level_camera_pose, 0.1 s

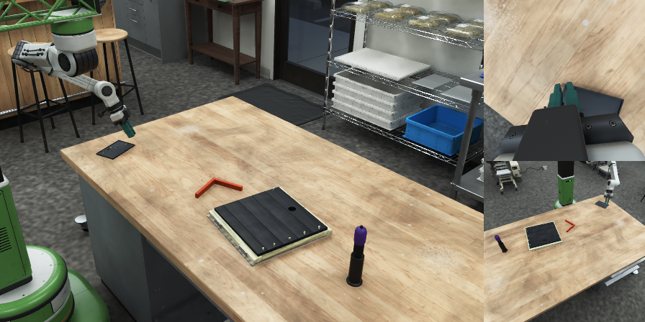R -499 1016 2054, 40 91 -3, -7 0 -100, 11. Base. Camera 1077, 0 49 87, 100 1 0
R375754763540591497493500400011 B500500500

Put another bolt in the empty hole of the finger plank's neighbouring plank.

R375754763542591497493501400011
